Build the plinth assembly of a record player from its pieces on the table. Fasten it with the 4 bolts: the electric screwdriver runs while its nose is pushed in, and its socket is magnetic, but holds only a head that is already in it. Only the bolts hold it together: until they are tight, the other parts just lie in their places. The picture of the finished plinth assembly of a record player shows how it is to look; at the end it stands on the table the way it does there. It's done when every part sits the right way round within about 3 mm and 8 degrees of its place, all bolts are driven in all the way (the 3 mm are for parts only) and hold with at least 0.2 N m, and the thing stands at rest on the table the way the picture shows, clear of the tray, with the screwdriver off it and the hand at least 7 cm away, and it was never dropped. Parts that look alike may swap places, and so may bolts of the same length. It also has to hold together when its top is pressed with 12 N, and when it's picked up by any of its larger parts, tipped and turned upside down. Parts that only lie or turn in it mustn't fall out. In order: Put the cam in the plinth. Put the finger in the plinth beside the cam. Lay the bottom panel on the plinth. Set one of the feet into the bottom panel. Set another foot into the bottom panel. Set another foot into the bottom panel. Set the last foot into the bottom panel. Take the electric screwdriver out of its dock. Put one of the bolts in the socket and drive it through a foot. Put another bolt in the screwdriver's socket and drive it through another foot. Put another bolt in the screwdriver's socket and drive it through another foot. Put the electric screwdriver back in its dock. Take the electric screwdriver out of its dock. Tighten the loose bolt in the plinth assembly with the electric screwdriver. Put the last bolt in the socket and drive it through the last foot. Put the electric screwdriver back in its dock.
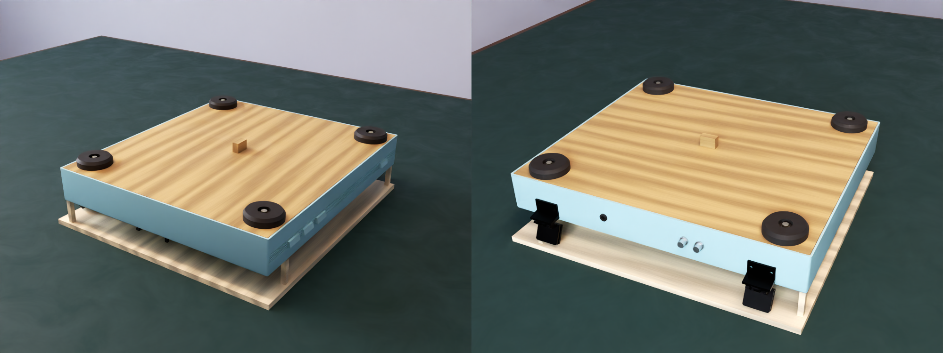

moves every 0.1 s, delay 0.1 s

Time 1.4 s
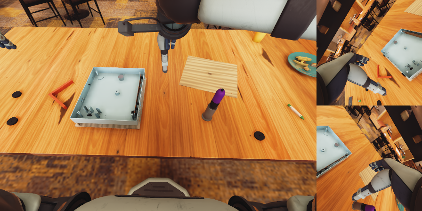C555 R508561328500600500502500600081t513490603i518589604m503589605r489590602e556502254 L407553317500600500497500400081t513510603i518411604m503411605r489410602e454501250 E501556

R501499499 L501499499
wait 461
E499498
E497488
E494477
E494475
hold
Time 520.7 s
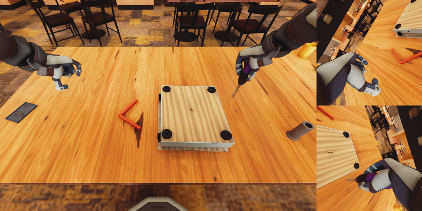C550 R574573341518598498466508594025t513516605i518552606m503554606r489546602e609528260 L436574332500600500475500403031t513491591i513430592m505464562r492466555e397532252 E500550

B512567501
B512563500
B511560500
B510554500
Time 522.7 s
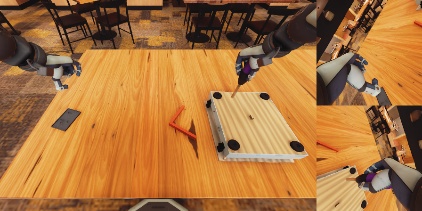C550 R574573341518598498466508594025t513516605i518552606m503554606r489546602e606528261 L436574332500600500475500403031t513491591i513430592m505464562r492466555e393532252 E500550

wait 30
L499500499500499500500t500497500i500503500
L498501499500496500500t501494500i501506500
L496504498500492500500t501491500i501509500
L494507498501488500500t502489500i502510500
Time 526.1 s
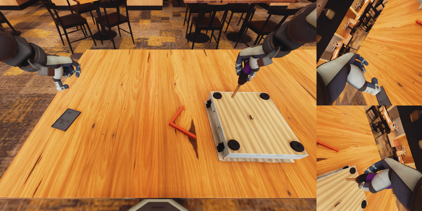C550 R574573341518598498466508594025t513516605i518552606m503554606r489546602e606528261 L435575332500600500478500402026t513487591i513434592m505464562r492466555e393532252 E500550

L492510498501484500500t501491500i501511500
L490511499501482500500t501493500i501506500
L489512499500481500500i500505500
L489512499500481500500t500496500i500504500
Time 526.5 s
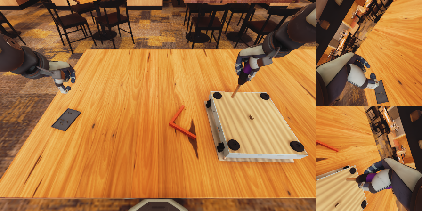C550 R574573341518598498466508594025t513516605i518552606m503554606r489546602e606528261 L431579332500600501502501400010t514477591i515445592m505464562r492466555e394532252 E500550

L489512499501481500500t499503499i500503499
L489512499501481500500t500497497i502509496m500500499r500500499
L489511499501481500500t501489494i503515492m500500497r500500497
L490511499501481500500t503483491i504518489
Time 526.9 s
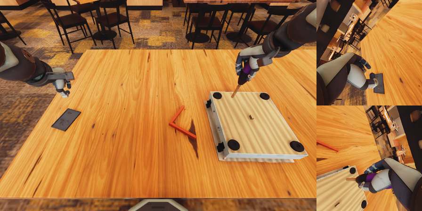C550 R574573341518598498466508594025t513516605i518552606m503554606r489546602e606528261 L427585332500600502530502404005t514475589i516451590m505464561r492466555e396531254 E500550

L490511498501481500500t502486494i502511494m500500497e515487507
L490511499500481500500t500504504i498490505m500500502r500500503e520482505
L490511499501481500500m500500502e521483508
L490511499501481501500e521486510
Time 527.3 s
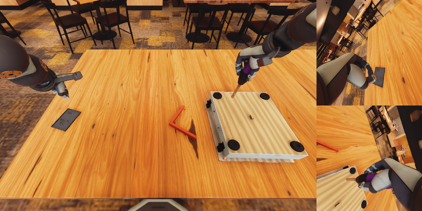C550 R574573341518598498466508594025t513516605i518552606m503554606r489546602e606527261 L422590332500600502555502416000t515468588i516455589m505464560r492466554e401525257 E500550

L489512499501482501500m500500502e522488512
L489512500500481500500e524489513
L490511499500481500500e524491515
L490512498501481500500e524493515
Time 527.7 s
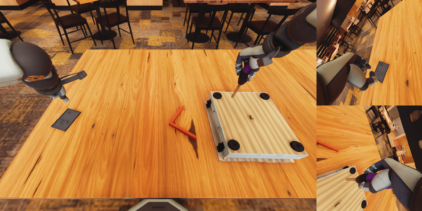C550 R574573341518598498466508594025t513516605i518552606m503554606r489546602e606528261 L418595332499600503576503435003t515472591i515449591m505464562r492466556e410520261 E500550

L489512498501481501500e523495515
L489512498501481501500e524497516
L489511498501481500500
L490511499500481500500e519502519
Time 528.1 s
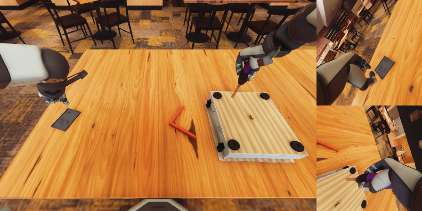C550 R574572341518598498466508594025t513516605i518552606m503554606r489546602e605527260 L413600332497600504591504458003t515472591i515448591m505464562r492466556e420518267 E500550

L489511499500481500500e522503519
L490511499500481501500
L490512499500481501500e518508519
L490512499501482501500
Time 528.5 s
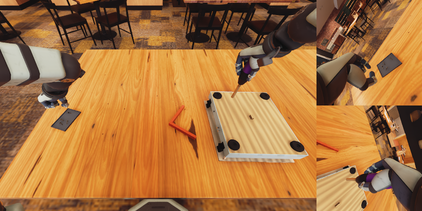C550 R574573341517598498466508594025t513516605i518552606m503554606r489546602e605527260 L409605332496600502599505486003t515472591i515448591m505464562r492466556e428519274 E500550

L490512499501482501500
L489512499500481500500e514514519
L489511500500481500500
L490511500500481501500e512517519
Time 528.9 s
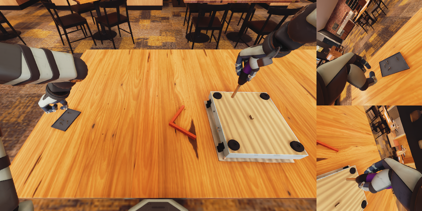C550 R574573341518598498466508594025t513516605i518552606m503554606r489546602e606527260 L405611332495600501599505513003t515472591i515448591m505464562r492466556e433524282 E500550

Ri499488496 L489512499500481501500
L489512499500481501500e512519518
L489512498500481501500
L490512498500481501500e510522517
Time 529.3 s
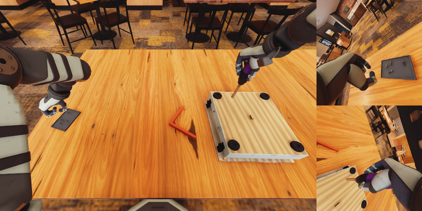C550 R574573340518598498466508594025t513516605i518552606m503554606r489546602e606528260 L400616332493600500591507540003t515472591i515448591m505464562r492466556e437531289 E500550

L489512498501481500500
L489511499501482500500e507526516
L488512499500481500500
L489512499499481501500
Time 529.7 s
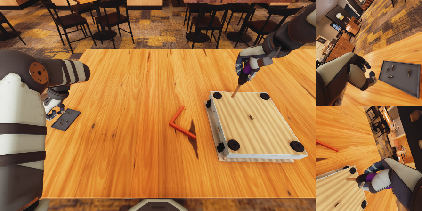C550 R574572340518598498466508594025t513516605i518552606m503554606r489546602e606527260 L396621332493600498577507564003t515472591i515448591m505464562r492466556e440540295 E500550

L490513500500482501500e506533515
L492516500500485501500
L494518499500489500500
L497519499500494500500
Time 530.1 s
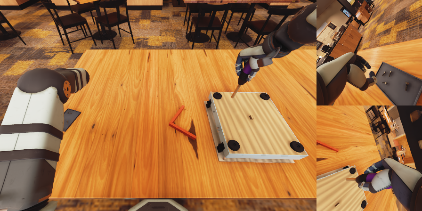C550 R574573340517598498465508594025t513516605i518552606m503554606r489546602e606528260 L392628332492600495559508580003t515472591i515448591m505464562r492466556e442553301 E500550

L498514499
L499507498
hold
hold
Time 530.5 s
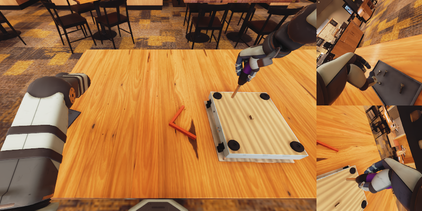C550 R574573340517598498466508594025t513516605i518552606m503554606r489546602e606528260 L391633332493600495556508582003t515472591i515448591m505464562r492466556e441560303 E500550

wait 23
Rm501490496
hold
hold
hold
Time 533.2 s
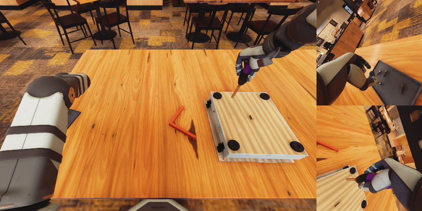C550 R574573340517598498466508594025t513516605i518552606m504554606r489546602e606528260 L391633332493600495556508582003t515472591i515448591m505464562r492466556e441560303 E500550

Rm500491496
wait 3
Rm501490496
hold
hold
Rm500491496
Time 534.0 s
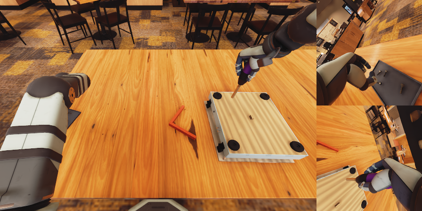C550 R574573340517598498466508594025t513516605i518552606m504554606r489546602e606528260 L391633332493600495556508582003t515472591i515448591m505464562r492466556e441560303 E500550

hold
hold
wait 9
L500501498
L500505499
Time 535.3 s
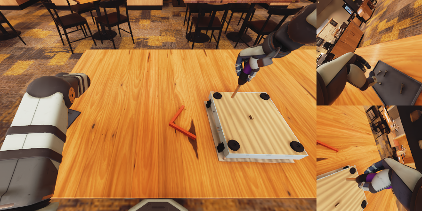C550 R574573340517598498466508594025t513516605i518552606m504554606r489546602e606528260 L391633332493600495556508582003t515472591i515448591m505464562r492466556e441560303 E500550

L500510499501501500500
L500514499501502499500
L500515499
L500512499500501500500
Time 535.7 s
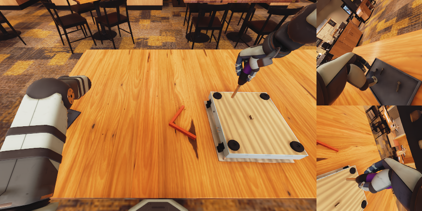C550 R574573340517598498466508594025t513516605i518552606m504554606r489546602e606528260 L391637332493600496558507581003t515472591i515448591m505464562r492466556e440561303 E500550

L500507499
L500503499
hold
hold
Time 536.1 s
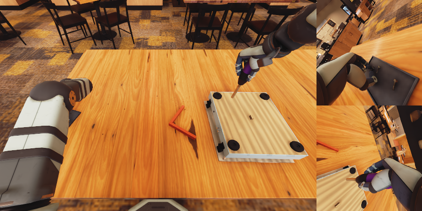C550 R574573340517598498466508594025t513516605i518552606m504554606r489546602e605528260 L392640333493600496558507581003t515472590i515448591m505464562r492466556e439564303 E500550

Lt500498500i500502500
Lt500495500i501504500
hold
Li501505500
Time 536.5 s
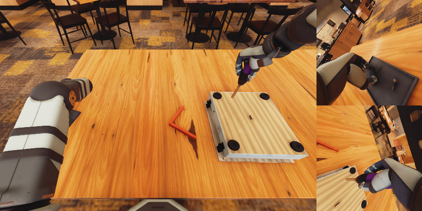C550 R574573340517598498466508594025t513516605i518552606m504554606r489546602e606528260 L392640333493600496558507581000t515469590i516451591m505464562r492466556e439564303 E500550

Lt500498501i500504501
Lt500498501i500504500
Lt500498501i500504500
Lt500500499i500501499r500500499
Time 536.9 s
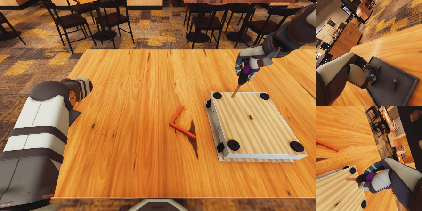C550 R574573340517598498466508594025t513516605i518552606m504554606r489546602e605528260 L391640333493600496558507581000t515466591i516455592m505464562r492466556e439564303 E500550

Rm501490496 Li500502499m500500498r500500498
Lm500500497
Lt500498499i500503499r500500497
Rm500491496 Lm500500497
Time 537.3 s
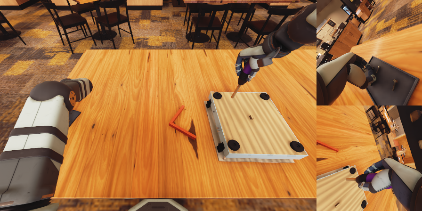C550 R574573340517598498466508594025t513516605i518552606m504554606r489546602e606528260 L392640333493600496558507581000t515467590i516456591m505464560r492466554e439564303 E500550

Lr500500498
hold
Lr500499499
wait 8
Rt501522494
hold
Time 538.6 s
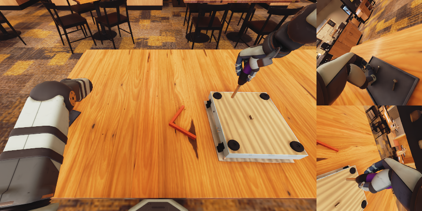C550 R574573340517598498466508594025t513516605i518552606m504554606r489546602e606528260 L392640333493600496558507581000t515467590i516456591m505464558r492465551e439564303 E500550

hold
hold
hold
hold
hold
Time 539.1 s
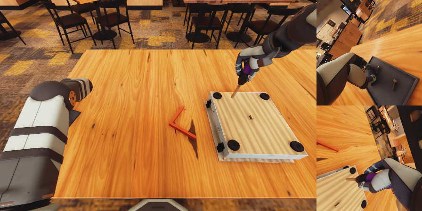C550 R574573340517598498466508594025t514516605i518552606m504554606r489546602e606528260 L392640333493600496558507581000t515467590i516456591m505464558r492465551e439564303 E500550

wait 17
Rt500522494
Ri499489496
hold
hold
hold
hold
hold
hold
hold
hold
hold
L500498499
R499498499 L500491499
R499497500500500501500 L502483499501501500500
R498497500500501501500 L510477500503505502500
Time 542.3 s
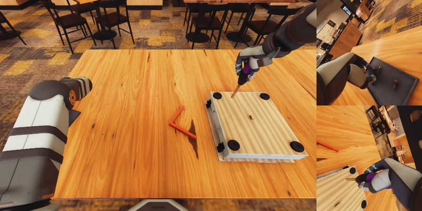C550 R574573340517598498466508594025t514516605i518552606m504554606r489546602e606528260 L392638333493600496558507581000t515467590i516456592m505464558r492465551e440563303 E500550

R498497500500501502500 L519476501505510505500
R498497500500501502500 L525481501506514506500
R497496501500501502500m500490496 L529487502507515507500
R496495502499501503500 L529490503508516507500
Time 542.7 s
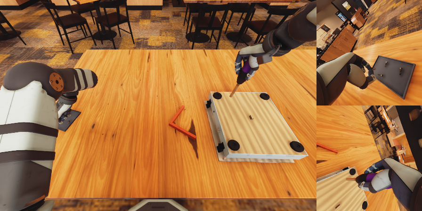C550 R573572341515599498467507594025t514516605i518552606m504554606r489546602e605528261 L400629334486599505570506571000t515467590i516456592m505464558r492465551e441549300 E500550

R496495503499502503500 L529491504508516506500
R495495503500502503500 L529491504508516505500
R494494503500502503500 L530491504509515505500
R495494503499502504500 L530492503509515505500
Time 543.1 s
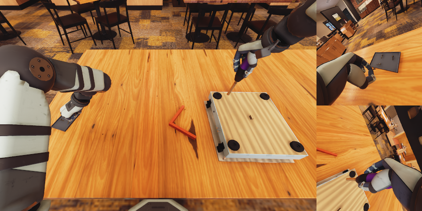C550 R571571343510599496469507595025t514516605i518552606m504554606r489546602e604527262 L412625337480596521584505554000t515467590i516456592m505464558r492465551e445538295 E500550

R495494504499502505500t499521494 L528493503509516504500
R494494504499502505500 L528493504509516503500
R493493504500503504500 L527492504510516503500
R493493504500503504500 L527492503510516503500
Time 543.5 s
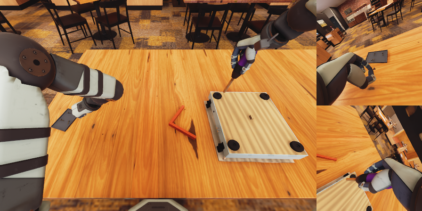C550 R569569345503600494471506596025t513516605i518552606m504554606r489546602e602527264 L425622340482591538594505534000t515467590i516456592m505464558r492465551e450531291 E500550

R493494505499502505500 L528492503510516502500
R494494505499502505500 L528492503510516501500
R495494505499503504500 L528493504510515500500
R494493504499503504500 L527493504511515500500
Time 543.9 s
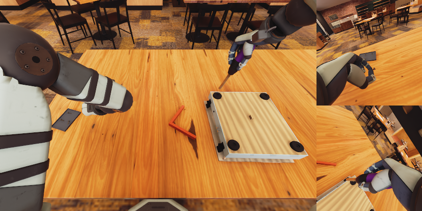C550 R567567348496600493475505597025t513516605i518552606m504554606r489546602e600526266 L437619342490583554599504512000t515467590i516456592m505464558r492465551e455527287 E500550

R493494504499502505500t500522494 L526492504511516500500
R493494504500502505500 L526492503510516499500
R494494504500503505500 L527493503510516498500
R493493504499503504500 L527493503510516498500
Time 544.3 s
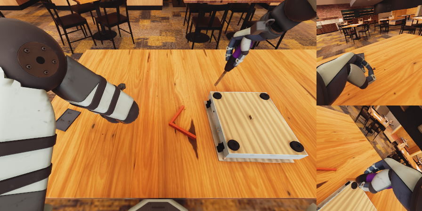C550 R564565350489599492478505597025t513516605i518552606m504554606r489546602e599526268 L449615344505574567599503489000t515467590i516456592m505464558r492465551e460525285 E500550

R493494504499502504500 L526491504510516497500
R493494504499502505500 L524491504510516496500
R494494504499502505500 L525491504510516496500
R494494504500503504500 L526492504510516496500
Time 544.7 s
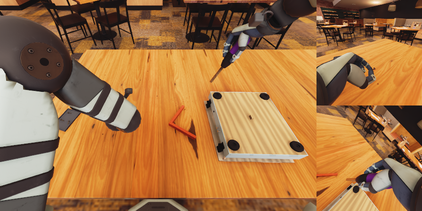C550 R562563352481598491481505598025t513516605i518552606m504554606r489546602e597526269 L461612347525563574594502467000t515467590i516456592m505464558r492465551e463524283 E500550

R494494504500503504500 L526492505509516495500
R494494504499503505500 L526491505509516494500
R493494504499502505500 L526491506509516494500
R493494504499502505500 L525492506508516494500
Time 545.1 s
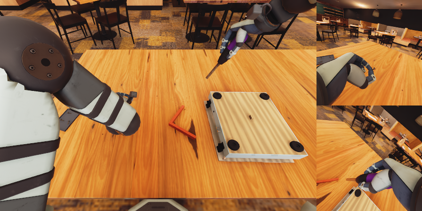C550 R559561355474596491485505599025t513516605i518552606m504554606r489546602e596527271 L474608349546550573584502446000t515467590i516456592m505464558r492465551e464524283 E500550

R494494504499502505500 L524492507508516493500
R494494504500502504500 L524492506507516492500
R494494504500503504500 L525492506507516492500
R494494504499503504500 L525491505507516492500
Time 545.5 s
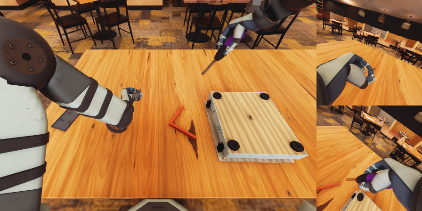C550 R557559357468594491487505599025t513516605i518552606m504554606r489546602e594527273 L485604352566537565570500428000t515467590i516456592m505464558r492465551e457524285 E500550

R495495503499502504500 L525492504506515492500
R495495503499502504500 L526491504505515492500
R494494503499502504500 L528491505505516492500e522512507
R494494503500502504500 L528491505504516491500e508520515
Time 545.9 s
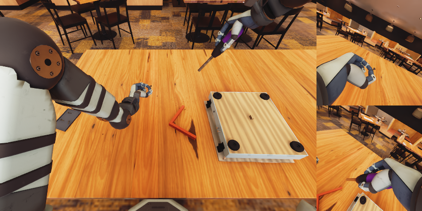C550 R555557359461592490490506599025t513516605i518552606m504554606r489546602e593527275 L497601355582523552553500415000t515466590i516456592m505464558r492465551e460525285 E500550

R494495503500502504500 L526492506504517490500e502524519
R495496502500502503500i499490497 L527492507504517490500
R495496501499502503500 L529493507504517490500
R496496500 L529492507503517490500
